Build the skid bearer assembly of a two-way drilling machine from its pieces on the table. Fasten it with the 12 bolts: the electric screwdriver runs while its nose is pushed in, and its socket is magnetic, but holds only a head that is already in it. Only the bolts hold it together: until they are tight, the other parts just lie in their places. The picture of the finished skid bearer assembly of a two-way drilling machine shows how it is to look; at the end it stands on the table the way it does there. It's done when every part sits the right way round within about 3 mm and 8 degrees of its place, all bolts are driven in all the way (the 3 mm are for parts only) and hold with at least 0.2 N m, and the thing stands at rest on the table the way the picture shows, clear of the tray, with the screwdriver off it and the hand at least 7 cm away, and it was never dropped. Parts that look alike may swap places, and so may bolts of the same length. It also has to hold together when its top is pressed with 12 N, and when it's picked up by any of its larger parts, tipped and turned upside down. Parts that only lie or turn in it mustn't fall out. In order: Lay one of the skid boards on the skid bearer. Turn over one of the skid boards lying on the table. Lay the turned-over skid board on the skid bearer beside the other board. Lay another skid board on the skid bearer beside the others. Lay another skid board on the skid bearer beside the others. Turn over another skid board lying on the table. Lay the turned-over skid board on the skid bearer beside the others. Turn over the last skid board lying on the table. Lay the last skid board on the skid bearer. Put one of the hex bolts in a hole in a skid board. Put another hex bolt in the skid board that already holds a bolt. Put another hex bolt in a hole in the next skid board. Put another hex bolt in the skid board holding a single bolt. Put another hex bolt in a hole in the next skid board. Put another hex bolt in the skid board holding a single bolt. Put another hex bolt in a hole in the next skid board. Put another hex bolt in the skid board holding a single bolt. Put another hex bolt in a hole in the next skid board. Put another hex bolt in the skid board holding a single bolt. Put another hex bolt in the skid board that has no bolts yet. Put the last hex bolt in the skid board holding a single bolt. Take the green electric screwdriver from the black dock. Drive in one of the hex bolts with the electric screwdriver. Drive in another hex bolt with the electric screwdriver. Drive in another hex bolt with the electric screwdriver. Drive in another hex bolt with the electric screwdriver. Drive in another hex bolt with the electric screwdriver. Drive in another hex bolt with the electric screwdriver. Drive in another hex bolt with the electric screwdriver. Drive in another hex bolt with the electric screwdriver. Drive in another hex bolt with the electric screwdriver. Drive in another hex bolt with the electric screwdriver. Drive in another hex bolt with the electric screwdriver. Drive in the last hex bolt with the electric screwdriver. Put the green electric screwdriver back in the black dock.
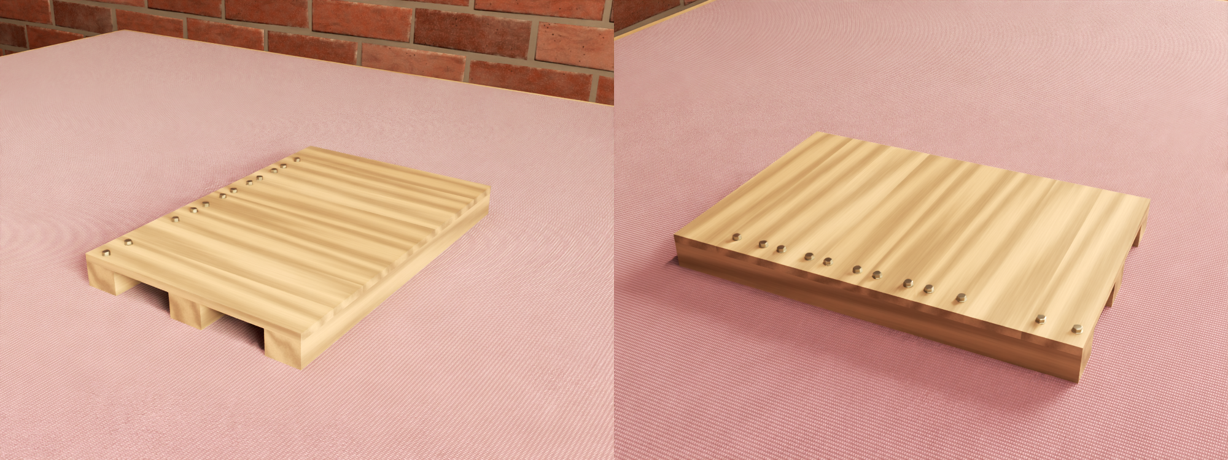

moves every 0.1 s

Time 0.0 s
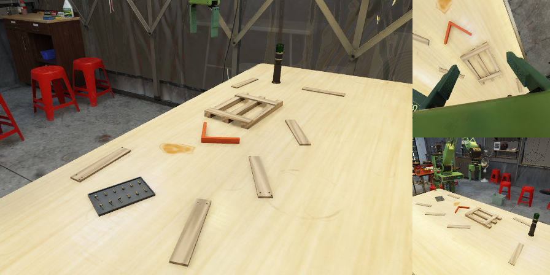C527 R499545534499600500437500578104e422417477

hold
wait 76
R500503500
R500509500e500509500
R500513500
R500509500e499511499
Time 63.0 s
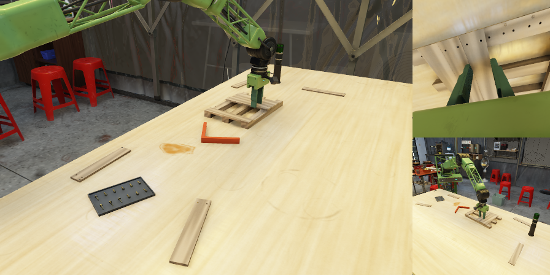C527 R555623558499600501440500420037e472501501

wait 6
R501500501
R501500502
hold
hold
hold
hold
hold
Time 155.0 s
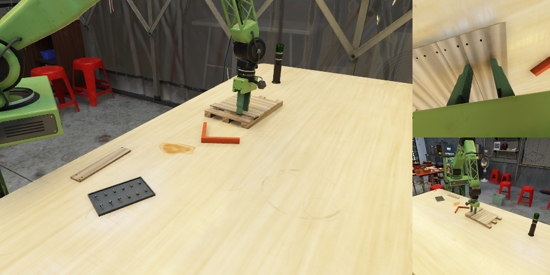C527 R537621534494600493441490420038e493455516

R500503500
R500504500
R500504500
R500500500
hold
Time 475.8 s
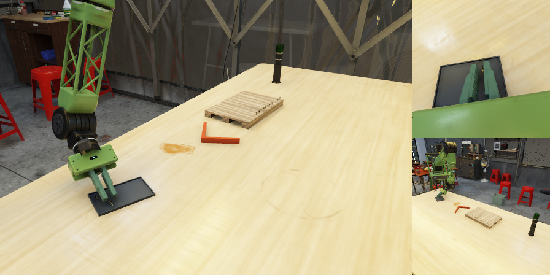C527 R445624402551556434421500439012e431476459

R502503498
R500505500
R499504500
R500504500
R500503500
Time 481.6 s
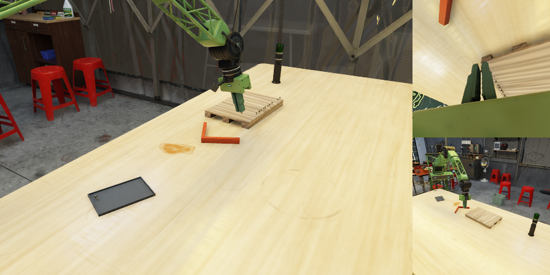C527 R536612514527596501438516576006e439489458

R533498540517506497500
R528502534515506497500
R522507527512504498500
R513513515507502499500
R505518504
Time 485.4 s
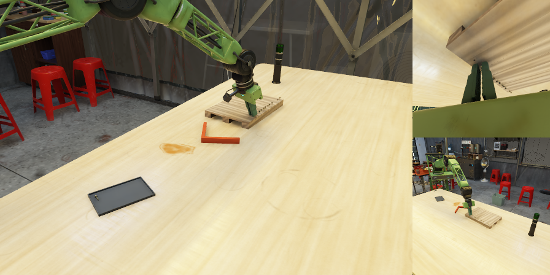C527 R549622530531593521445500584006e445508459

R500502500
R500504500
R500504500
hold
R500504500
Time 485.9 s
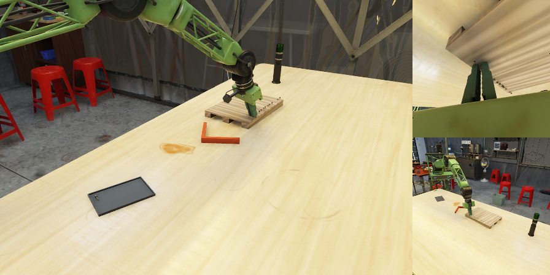C527 R549623530531593521445500584006e445509460

hold
hold
R500501500
hold
hold
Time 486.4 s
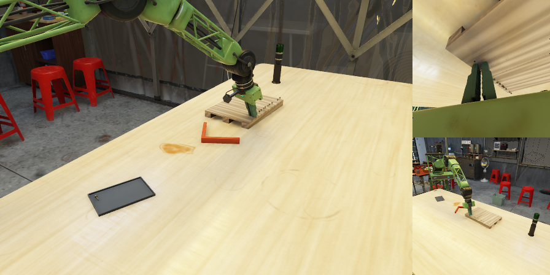C527 R549623530531593521445500584006e445509460

hold
hold
hold
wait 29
R500501500500500500514
R500500500500500500506
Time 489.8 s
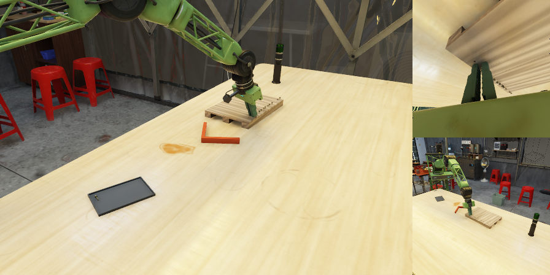C527 R549623530531593521445500584011e445509460

hold
hold
hold
hold
hold
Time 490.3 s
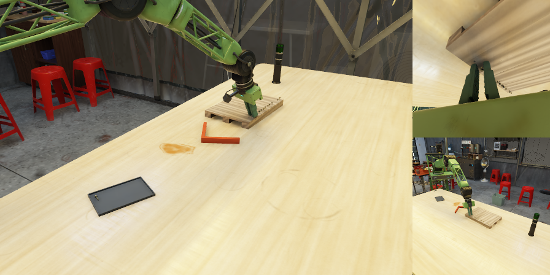C527 R549623530531593521445500584012e445509460

R500500500
R500496500
R498486498499500500500
R492477492497499500500
R479480480492496501500
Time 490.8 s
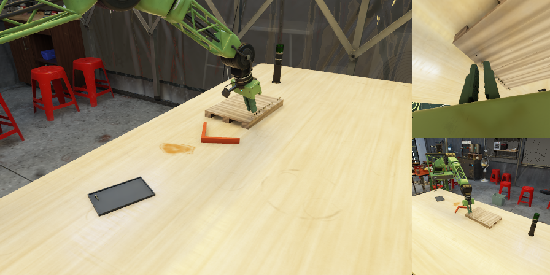C527 R546616527531593518444502583012e444503459

R467490468487493503500
R461495463484491503500
R460495462483491503500
R459495461483492504500
R459497460483492504500
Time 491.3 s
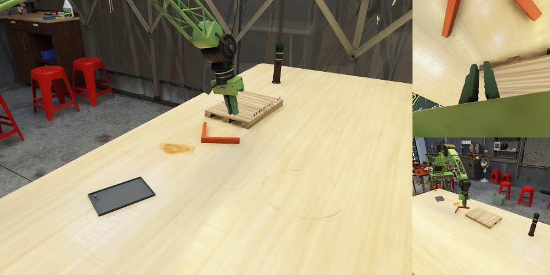C527 R526613507524597495431521570012e436483457

R460498459483491503500
R461498460483490503500
R461499460483490504500
R460500461483490504500
R461500462484490504500
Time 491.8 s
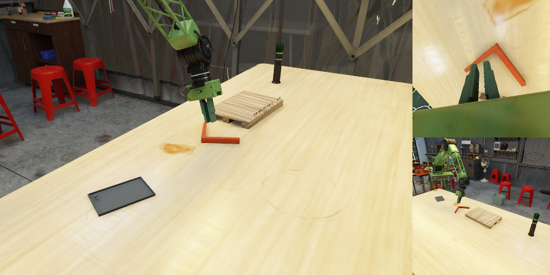C527 R505612486522593472419534547012e428469457

R461499461484489504500
R461498461484489504500
R461498462484488504500
R461499462484488504500
R461499462484488504500
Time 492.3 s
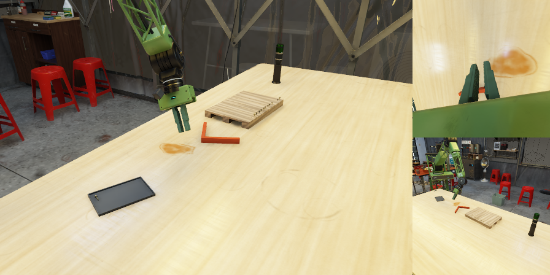C527 R484611466525584452409537518012e421460458

R461499462484487504500
R462499462485487505500
R462498463485487506500
R462498463485486506500
R462499463485485506500
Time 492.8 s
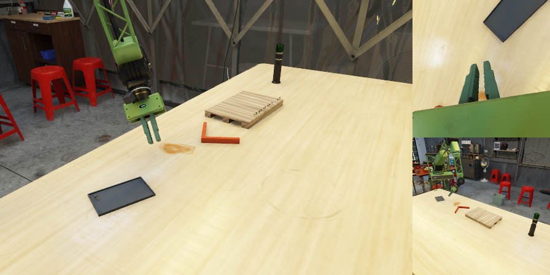C527 R464610446532572439406529484012e415455461

R463499462486485506500
R464502463486486507500
R463505464486486508500
R463509465486485510500
R464510466487485510500
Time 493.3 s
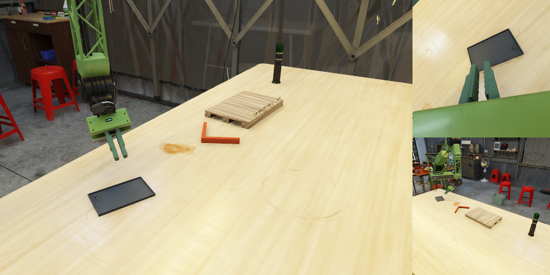C527 R444612427541562432412507453012e412457465

R465512468487486510500
R467512470488487510500
R472512474490488508500
R479513480492491506500
R489516489495496504500
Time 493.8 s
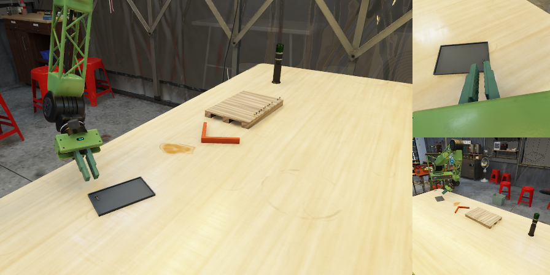C527 R430619414547555431424485436012e414470473

R496516496
R500510500500500500500
hold
R500500500
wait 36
R500500499
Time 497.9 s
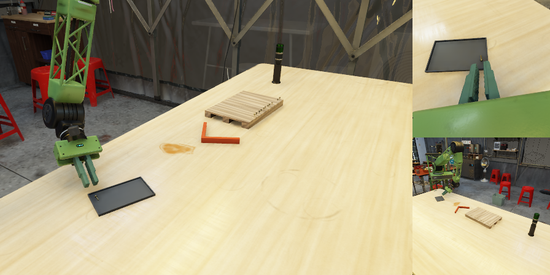C527 R429622414547555431424485436012e416475475

R501500498
R503501496
R504501495500499500500
R504501495
R503500496
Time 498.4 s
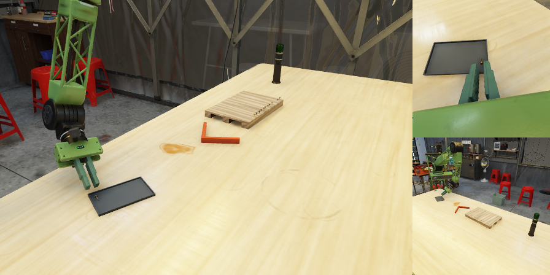C527 R431623412547555431425484436012e418475474

R504500496
R504500496
R504501496
R503501496
R503501495
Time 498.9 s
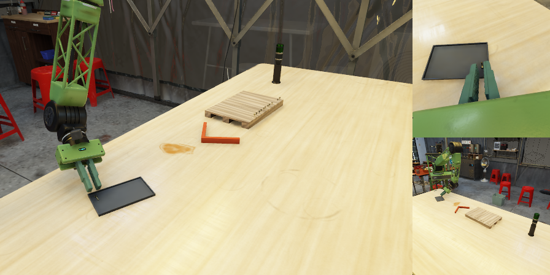C527 R433623410547555431425484436012e421476471

R504501495
R504501495
R503500495
R502501497
R501504499
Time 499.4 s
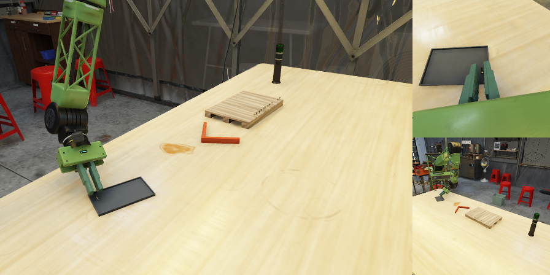C527 R434624407547555431425485436012e423476469

R501505500
R500505500
R500504500
R500504500
R500503499
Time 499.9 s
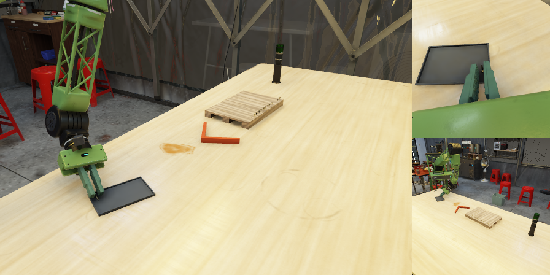C527 R435626407547555431425485436012e424479469

R500500500
hold
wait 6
R500501499
R500501499500500500488
hold
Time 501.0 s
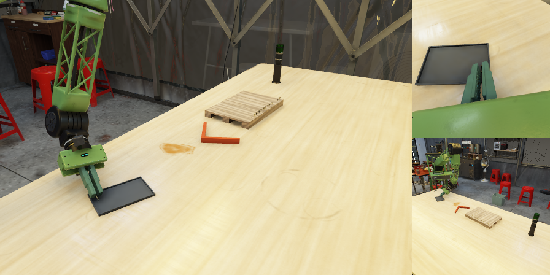C527 R435626407548555432425485436007e424479469

hold
hold
hold
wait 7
R500498500
R502488502
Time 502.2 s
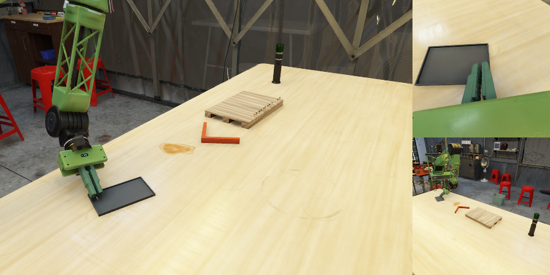C527 R435626407547555431425485436006e424479469

R505478505501502499500
R515475516505507496500
R525479526508511494500
R531481532509514493500
R533483533510514492500
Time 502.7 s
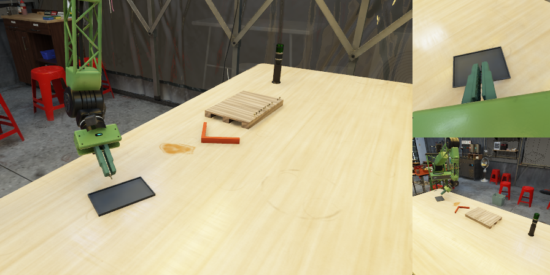C527 R444614417541558430415496447006e419462463

R534485534510514492500
R534488535510514492500
R534493536511514493500
R534497536512513495500
R535501537513513497500
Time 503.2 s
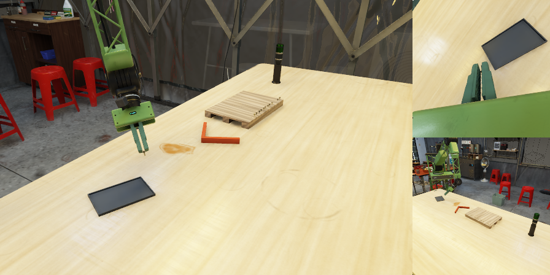C527 R462609435531567433405516472006e417456458

R535503538514513497500
R535504538514513497500
R535503537514512498500
R535503537515511498500
R535503538516511498500
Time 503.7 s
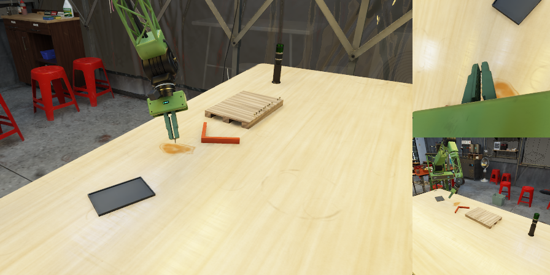C527 R481611455519582446403524501006e422459455

R536503539516511499500
R537504539516510499500
R536503539516509498500
R536502540516509498500
R536502540516509499500
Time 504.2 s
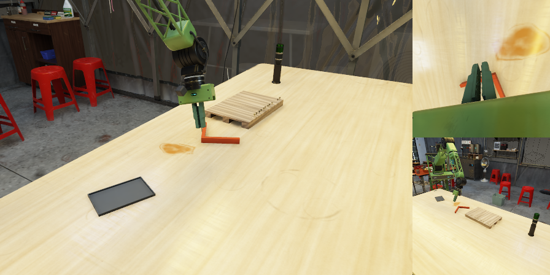C527 R500612477513594468406522526006e429466453

R536504539517508499500
R536503539517508498500
R536502540517507498500
R537502541517507498500
R537500540517507497500
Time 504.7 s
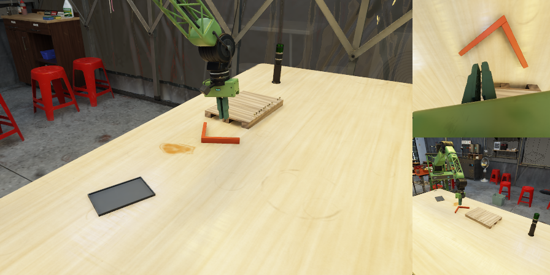C527 R520613498513599495412514545006e437477452

R537499540517506497500
R537498540517505496500
R537498539517505496500
R534498537516505497500
R528503530513504497500
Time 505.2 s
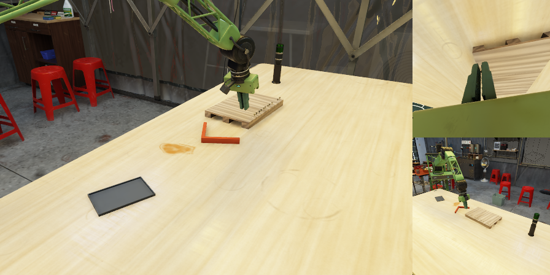C527 R540611519519596522418503557006e443491452

R521509522510503498500
R512514512506502499500
R504518503
R500512500
hold
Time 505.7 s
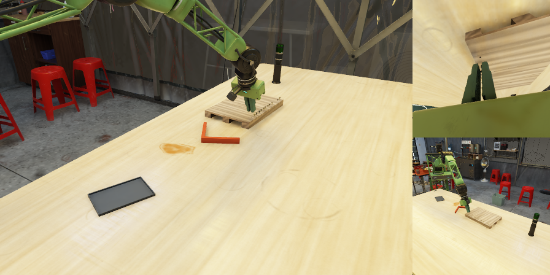C527 R546617526522593531420499560006e446500453

hold
hold
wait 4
R500501499
R499502499
R499504499
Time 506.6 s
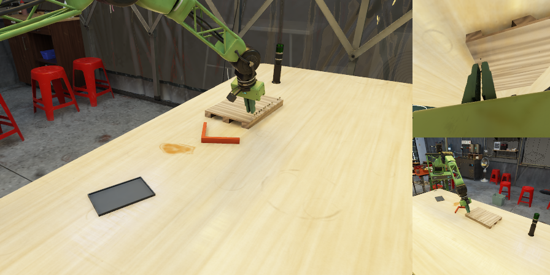C527 R546617525522593530420499560006e446500453

R499505499
R499506498
R499505498
R499505499
R500505500
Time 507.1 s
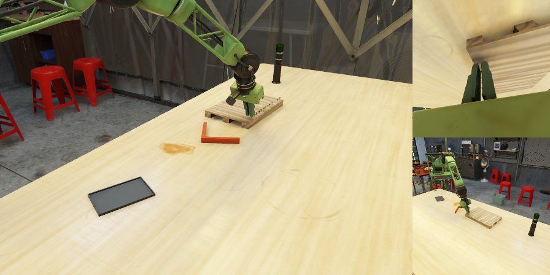C527 R545620524522593530420499560006e447501453

R500504500
R500502500
R500501500
hold
R501501500
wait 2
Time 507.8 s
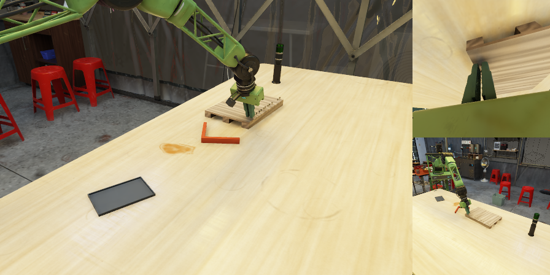C527 R545621524522593531420499560006e447502453

R500502501
hold
hold
R501502500
hold
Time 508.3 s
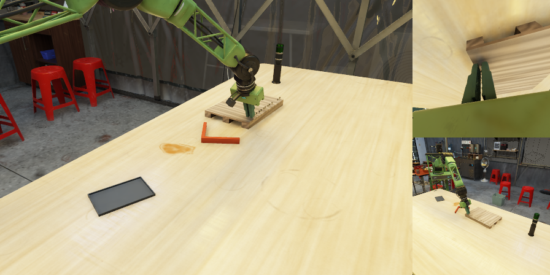C527 R545621525522593531420499560006e447502453

R500503500
hold
R500504500
R500505500
R500500500500500500500
hold
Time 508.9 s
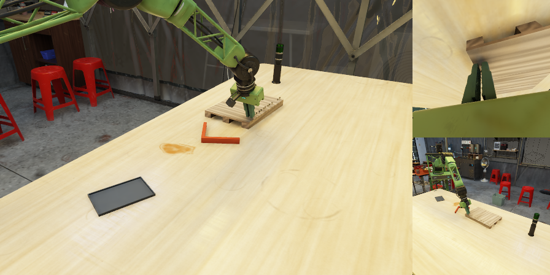C527 R545621525522592531420499560006e447502453

hold
hold
hold
hold
hold
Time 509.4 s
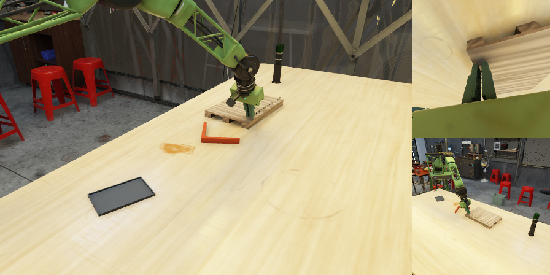C527 R545621524522593531420499560006e447502453

R501500501
hold
hold
R500500500
R499501500
hold
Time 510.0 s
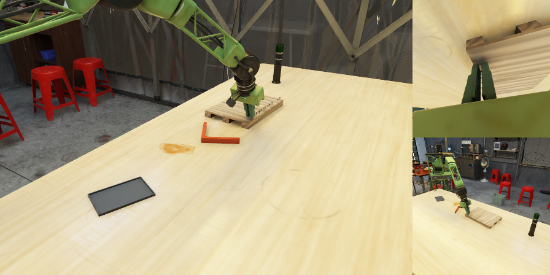C527 R545622525522593531420499560006e447502453

hold
R500500499
hold
R500501500
hold
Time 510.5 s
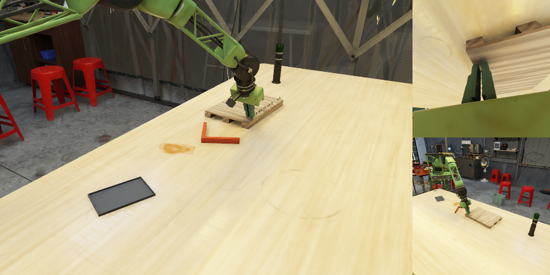C527 R545622525522593531420499560006e447502453

hold
R500500500
R500501500
R500502500
R500502500
R500502500
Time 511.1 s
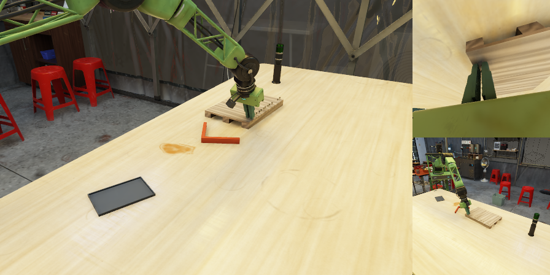C527 R545623525522593531420499560006e447503453

R500503500
R500504500
R500505500
R500500500
hold
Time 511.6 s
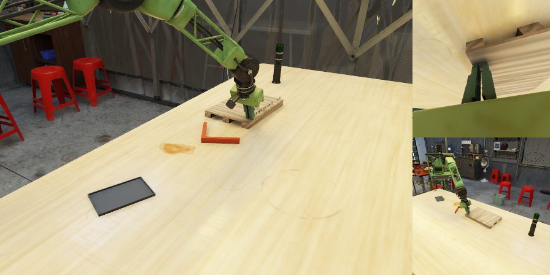C527 R545623525522593531420499560006e447503453

hold
hold
hold
hold
hold
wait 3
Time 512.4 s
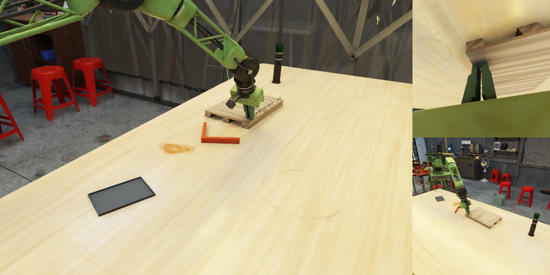C527 R545623525522593531420499560006e447503453

hold
hold
hold
hold
hold
